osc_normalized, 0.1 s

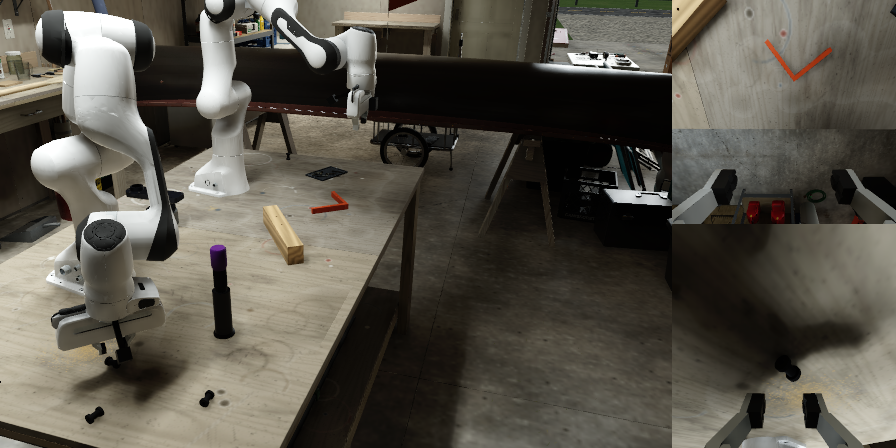R 313 -666 816, -20 14 -97, -67 -74 3, 31. L 569 283 1072, 0 0 -100, 0 100 0, 80. Camera 1007 -1458 1511, -26 88 -40, 96 29 2

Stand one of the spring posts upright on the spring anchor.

[-0.002, -0.001, -0.004, 0.007, 0.001, 0.112, 0.22, 0.000, -0.001, 0.000, 0.000, 0.000, 0.000, -1.00]
